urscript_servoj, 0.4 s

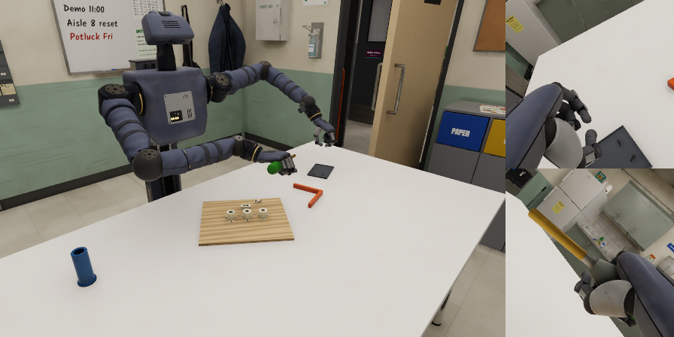R joints 66 11 -88 97 -4 -61 70, 587 136 162, 58 17 -80, 66 48 58, 0, tips 37 65 102, 19 34 73, 5 33 73, -9 29 70, -21 28 68. L joints 46 103 -69 105 87 -24 23, 446 534 138, 10 -15 -98, -98 -21 -7, 3, tips 18 -34 107, 18 -60 108, 6 -43 74, -10 -40 66, -21 -40 60. Torso joints 660. Camera 1186 -616 624, -66 63 -41, 69 73 0
servoj([1.1450, 0.1890, -1.5288, 1.6919, -0.0778, -1.0626, 1.2192]) # right
rq_move(255) # right
set_thumb([0.037, 0.065, 0.102]) # right
set_index([0.019, 0.034, 0.073]) # right
set_middle([0.005, 0.033, 0.073]) # right
set_ring([-0.009, 0.029, 0.070]) # right
set_little([-0.021, 0.028, 0.068]) # right
servoj([0.8047, 1.7936, -1.2055, 1.8277, 1.5271, -0.4274, 0.3938]) # left
rq_move(248) # left
set_thumb([0.018, -0.034, 0.107]) # left
set_index([0.018, -0.060, 0.108]) # left
set_middle([0.006, -0.043, 0.074]) # left
set_ring([-0.010, -0.040, 0.066]) # left
set_little([-0.021, -0.040, 0.060]) # left
set_torso([0.660])

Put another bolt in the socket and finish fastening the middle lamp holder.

servoj([1.1485, 0.1887, -1.5279, 1.6942, -0.0688, -1.0661, 1.2141]) # right
set_thumb([0.035, 0.071, 0.099]) # right
set_index([0.021, 0.044, 0.057]) # right
set_middle([0.005, 0.042, 0.055]) # right
set_ring([-0.010, 0.040, 0.047]) # right
set_little([-0.022, 0.039, 0.047]) # right
servoj([0.8377, 1.7565, -1.2726, 1.9625, 0.7945, -0.6403, 1.3837]) # left
set_middle([0.006, -0.044, 0.074]) # left
